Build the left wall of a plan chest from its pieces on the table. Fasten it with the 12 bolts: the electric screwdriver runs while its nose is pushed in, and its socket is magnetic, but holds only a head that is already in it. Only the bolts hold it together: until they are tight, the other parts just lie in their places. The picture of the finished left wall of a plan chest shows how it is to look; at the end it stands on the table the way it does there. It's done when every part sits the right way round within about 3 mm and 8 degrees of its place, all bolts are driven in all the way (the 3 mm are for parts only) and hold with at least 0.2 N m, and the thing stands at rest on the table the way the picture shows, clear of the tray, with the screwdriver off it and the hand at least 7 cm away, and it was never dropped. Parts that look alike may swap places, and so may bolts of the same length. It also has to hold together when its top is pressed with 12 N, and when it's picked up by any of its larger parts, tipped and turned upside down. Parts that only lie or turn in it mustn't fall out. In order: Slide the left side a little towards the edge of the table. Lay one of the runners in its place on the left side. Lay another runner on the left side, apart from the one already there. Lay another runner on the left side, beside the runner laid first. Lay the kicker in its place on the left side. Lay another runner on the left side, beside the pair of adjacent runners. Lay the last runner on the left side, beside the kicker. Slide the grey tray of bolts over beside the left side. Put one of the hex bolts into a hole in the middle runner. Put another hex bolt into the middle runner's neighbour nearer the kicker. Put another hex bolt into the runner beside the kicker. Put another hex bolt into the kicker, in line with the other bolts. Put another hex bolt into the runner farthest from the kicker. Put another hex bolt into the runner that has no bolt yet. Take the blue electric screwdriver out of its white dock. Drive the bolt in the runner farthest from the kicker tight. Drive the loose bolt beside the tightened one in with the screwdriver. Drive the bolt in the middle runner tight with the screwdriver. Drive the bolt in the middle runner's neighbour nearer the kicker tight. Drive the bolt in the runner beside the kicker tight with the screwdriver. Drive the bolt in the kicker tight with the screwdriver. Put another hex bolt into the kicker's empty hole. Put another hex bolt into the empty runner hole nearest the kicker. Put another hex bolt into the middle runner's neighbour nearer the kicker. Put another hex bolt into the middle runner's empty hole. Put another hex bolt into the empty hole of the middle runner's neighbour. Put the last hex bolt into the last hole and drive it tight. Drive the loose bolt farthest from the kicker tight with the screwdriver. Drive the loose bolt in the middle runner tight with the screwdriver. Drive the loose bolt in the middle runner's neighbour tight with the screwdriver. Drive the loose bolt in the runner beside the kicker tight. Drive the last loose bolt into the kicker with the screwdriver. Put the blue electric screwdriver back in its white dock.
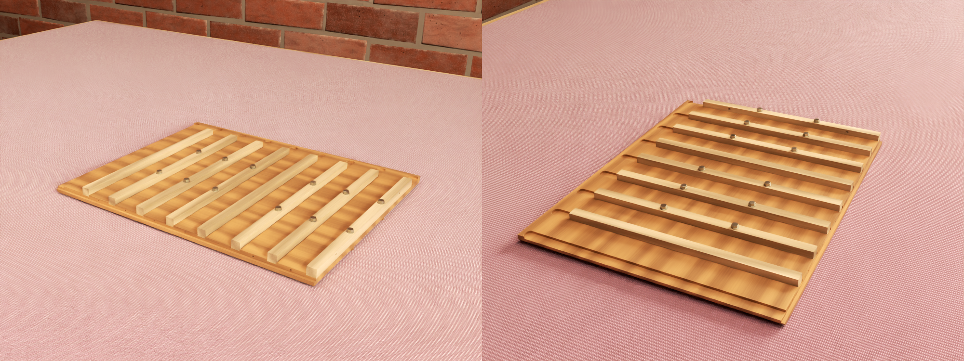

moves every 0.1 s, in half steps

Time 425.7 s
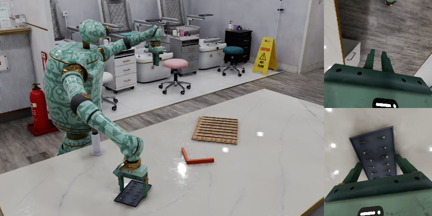C522 R471697520498600500408499539096e417616559 L490632776500600500442499581020e438602819

R503480524498486499500
R508484542498476499500
R509488557501468498500
R511490566503462499500
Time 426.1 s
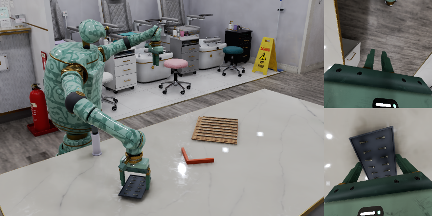C522 R473696529499600499402499520096e412614558 L490632776499600500442499581020e438602819

R513492571502458501500
R516492570500458500500
R517492572500460500500
R515494574500460500500
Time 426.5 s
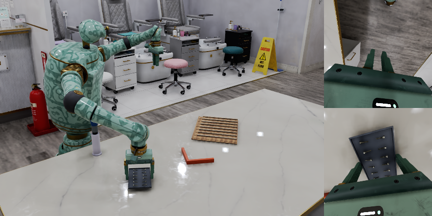C522 R477696545499600498401499488096e411613557 L490632776499600500442499581020e438602819

R513494573503458499500
R511494571503460499500e511492504
R512492569500460500500
R512492569500460500500
